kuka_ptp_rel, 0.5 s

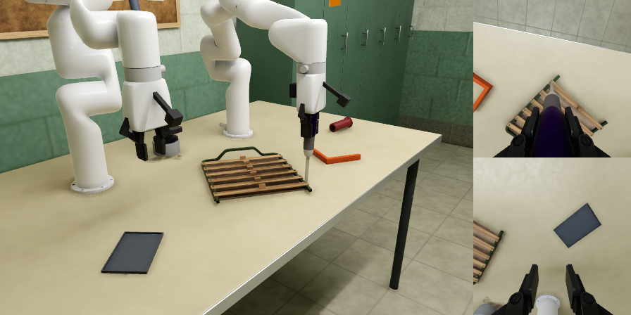R joints -19 -19 15 137 6 62 -8, 429 -351 220, 0 0 -100, 0 -100 0, 40. L joints 74 33 -59 97 30 66 17, 570 75 191, 3 -1 -100, 17 -98 1, 36. Camera 1127 -812 512, -64 68 -37, 73 68 -2

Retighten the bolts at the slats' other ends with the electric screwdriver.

L: PTP_REL {A1 -3.61, A2 -0.35, A3 1.30, A4 -2.14, A5 1.58, A6 2.82, A7 -2.13}
L: GRIP(0.0)
